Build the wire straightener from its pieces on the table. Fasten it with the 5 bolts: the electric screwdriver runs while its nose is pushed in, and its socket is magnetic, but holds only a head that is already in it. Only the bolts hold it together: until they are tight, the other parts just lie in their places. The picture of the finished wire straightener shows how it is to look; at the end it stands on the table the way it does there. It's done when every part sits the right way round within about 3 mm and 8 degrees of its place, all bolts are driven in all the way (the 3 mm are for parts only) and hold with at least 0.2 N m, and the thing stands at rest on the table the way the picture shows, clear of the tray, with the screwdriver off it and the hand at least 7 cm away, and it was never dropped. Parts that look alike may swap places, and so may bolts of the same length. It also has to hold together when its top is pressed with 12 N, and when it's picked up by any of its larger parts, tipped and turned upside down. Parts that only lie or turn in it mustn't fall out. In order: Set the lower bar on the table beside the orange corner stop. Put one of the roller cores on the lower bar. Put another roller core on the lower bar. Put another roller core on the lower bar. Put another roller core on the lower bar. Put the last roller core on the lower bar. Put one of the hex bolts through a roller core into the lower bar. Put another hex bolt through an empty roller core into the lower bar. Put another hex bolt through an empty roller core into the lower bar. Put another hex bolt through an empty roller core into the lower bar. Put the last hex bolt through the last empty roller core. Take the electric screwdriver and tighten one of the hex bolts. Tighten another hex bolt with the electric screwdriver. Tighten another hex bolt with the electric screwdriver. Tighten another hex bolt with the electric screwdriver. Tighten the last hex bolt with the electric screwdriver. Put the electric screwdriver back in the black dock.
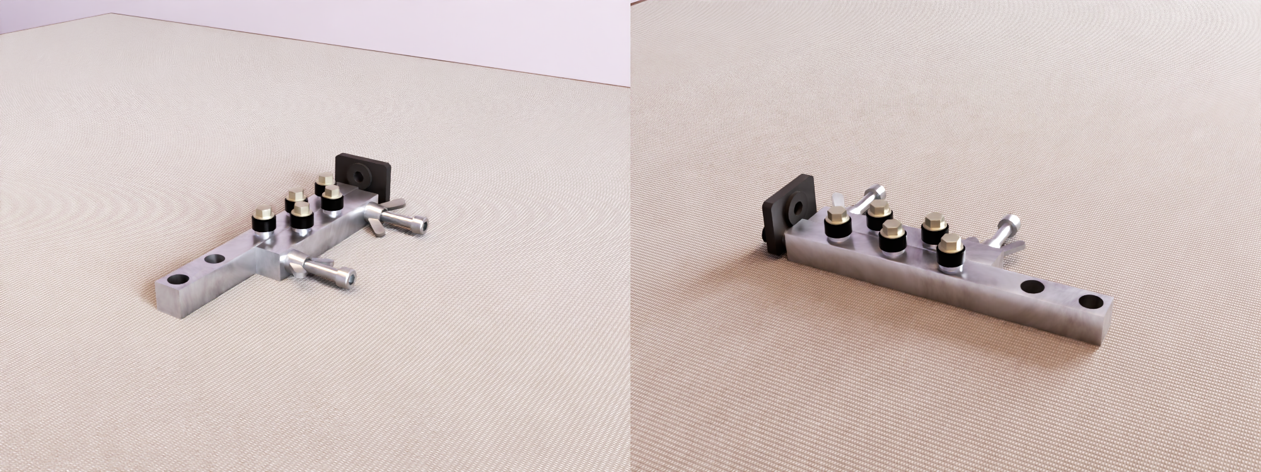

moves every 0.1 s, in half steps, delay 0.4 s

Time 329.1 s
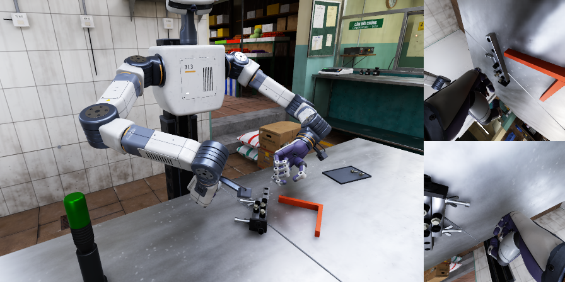C520 R501600416530537588444581484001t518535606i518559608m507543574r490540566l479539560e426546412 L558590410479531407576446465009t518470607i518436608m506456574r490460566l479461559e597560525

L588506547520526453500
L583508550523526455500
L579512552528526459500
L574514560533526461500
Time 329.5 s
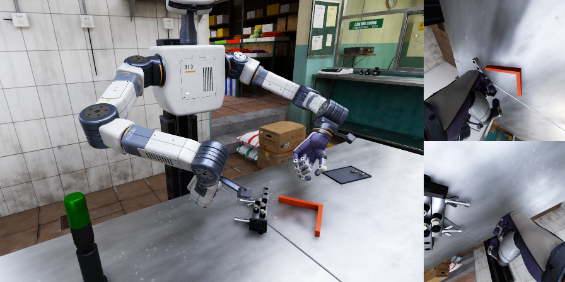C520 R501600416530537588444581484001t518535606i518559608m507543574r490540566l479539560e426546412 L577591417477545414545426449007t518469607i518437608m506456574r490460566l479461559e603550526

L569516567534526463500
L563520573539524467500
L560524579543524470500
L557528578546522472500
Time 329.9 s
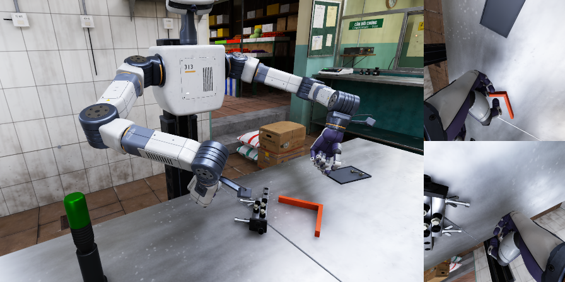C520 R501600416530537588444581484001t518535606i518559608m507543574r490540566l479539560e426546412 L594594429478568430510430430007t518469607i518437608m506456574r490460566l479461559e606542526

L558534580548518476500
L555534579547514478500
L553532580547510481500
L551530572544506485500e496490484
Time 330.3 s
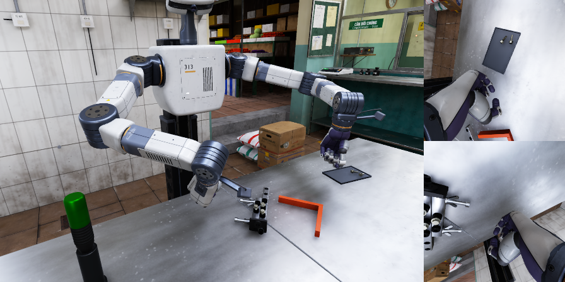C520 R501600416530537588444581484001t518535606i518559608m507543574r490540566l479539560e426546412 L608599447486589456482454413007t518469607i518437608m506456574r490460566l479461559e607537526

L552532561538502486500
L547528547525498491500
L537520534
L522510520502500499500
